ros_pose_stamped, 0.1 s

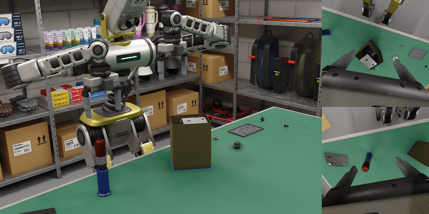R 358 -266 1031, 0 0 -100, -10 99 0, 110. L 338 54 1101, 0 0 -100, -10 100 0, 110. Base. Camera 1466 -849 1420, -77 57 -30, 60 80 -4
right_pose: {position: {x: 0.3580, y: -0.2657, z: 1.0315}, orientation: {x: -0.050, y: 0.999, z: -0.002, w: 0.001}}
right_gripper: {position: 0.1100}
left_pose: {position: {x: 0.3379, y: 0.0540, z: 1.1007}, orientation: {x: -0.050, y: 0.999, z: -0.001, w: 0.001}}
left_gripper: {position: 0.1100}
base: {forward: 0.0000, left: 0.0000, turn_left: 0.000}

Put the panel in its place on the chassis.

right_pose: {position: {x: 0.3499, y: -0.2773, z: 1.0315}, orientation: {x: -0.033, y: 0.999, z: -0.002, w: 0.001}}
left_pose: {position: {x: 0.3389, y: 0.0434, z: 1.1018}, orientation: {x: -0.032, y: 0.999, z: -0.001, w: 0.001}}
base: {forward: 0.0053, left: 0.0000, turn_left: 0.048}
